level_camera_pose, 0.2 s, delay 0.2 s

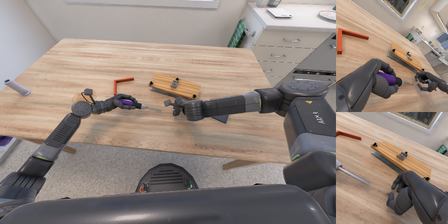R 37 537 348, -31 95 4, 9 -1 100, 2, tips 18 35 107, 18 59 108, 6 44 74, -10 40 66, -21 39 59. L -176 484 352, 93 34 -11, -4 -19 -98, 23, tips 15 -26 124, 22 -64 125, 6 -65 125, -11 -43 56, -22 -42 51. Base. Head -3 53. Camera 559, 0 85 53, 100 -1 0
R509634337469595504509499600002t500500500i500500500m500500500r500500500l500500500 L456621338593534489496481402023t500500500i500500500m500500500r500500500l500500500 B500500500 E500500

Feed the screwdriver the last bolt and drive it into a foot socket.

R509640337470595506517499599002 L456621338593534489496481402008t504475492i499513495m500509497l501501501
